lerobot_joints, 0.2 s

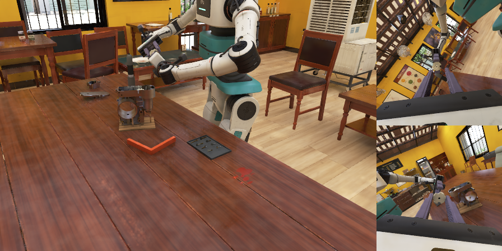R joints 31 56 -54 111 -35 43 -56, 374 -26 254, 0 100 -8, 81 -5 -59, 40. L joints 40 62 -71 108 -12 46 -163, 371 54 245, 1 -100 0, -66 0 -75, 39. Torso joints 399. Base. Camera 567 1350 553, -23 -87 -44, -97 25 1
{"right_j1.pos": 31.2, "right_j2.pos": 55.9, "right_j3.pos": -54.4, "right_j4.pos": 111.4, "right_j5.pos": -34.6, "right_j6.pos": 42.7, "right_j7.pos": -55.9, "right_grip.pos": 31, "left_j1.pos": 40.4, "left_j2.pos": 61.8, "left_j3.pos": -71.1, "left_j4.pos": 107.7, "left_j5.pos": -12.3, "left_j6.pos": 46.0, "left_j7.pos": -163.2, "left_grip.pos": 31, "t1.pos": 398.9, "forward.pos": 0.0, "left.pos": 0.0, "turn_left.pos": 0.0}

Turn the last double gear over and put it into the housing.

{"right_j1.pos": 26.4, "right_j2.pos": 51.7, "right_j3.pos": -52.3, "right_j4.pos": 109.5, "right_j5.pos": -34.2, "right_j6.pos": 43.4, "right_j7.pos": -65.6, "right_grip.pos": 23, "left_j1.pos": 40.4, "left_j2.pos": 61.8, "left_j3.pos": -71.1, "left_j4.pos": 107.7, "left_j5.pos": -12.3, "left_j6.pos": 46.0, "left_j7.pos": -163.3, "left_grip.pos": 31, "t1.pos": 399.0, "forward.pos": 0.0, "left.pos": 0.1, "turn_left.pos": 0.0}
